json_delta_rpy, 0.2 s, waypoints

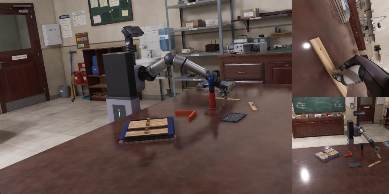R 186 -714 18, -5 -34 -94, 98 -20 2, 0, tips 13 33 104, 13 48 105, 5 38 53, -9 36 46. Base. Camera -1837 -1605 526, 77 61 -20, 60 -79 -11

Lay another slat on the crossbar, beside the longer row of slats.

{"arm": {"position": {"x": -0.6, "y": 0.0, "z": 6.1}, "thumb": {"thumb_x": 1.6, "thumb_y": 11.0, "thumb_z": -4.0}, "index": {"index_x": 1.7, "index_y": -10.1, "index_z": -3.9}, "middle": {"middle_x": 0.0, "middle_y": 0.0, "middle_z": -0.1}, "ring": {"ring_x": 0.0, "ring_y": 0.0, "ring_z": -0.1}}, "base": {"forward": 0.2, "left": 0.2, "turn_left": 0.0}}
